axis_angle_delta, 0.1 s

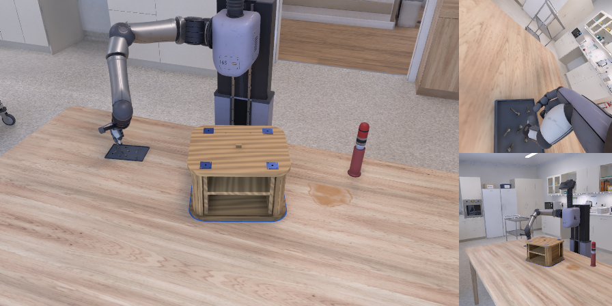R 421 -348 38, 3 4 -100, -64 -77 -5, 3, tips 14 28 91, 15 51 91, 6 36 62, -8 34 55. Base. Camera 1575 473 912, -79 -25 -56, -31 95 1

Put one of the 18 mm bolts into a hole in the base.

position: 0.0 0.1 -1.8; rotation: 0.42 -0.85 0.31 0.2; gripper: 0.3; thumb: 0.0 0.0 -0.1; index: 0.0 0.0 0.0; middle: 0.0 0.0 0.0; ring: 0.0 0.0 0.0
base: 0.0 0.0 0.0
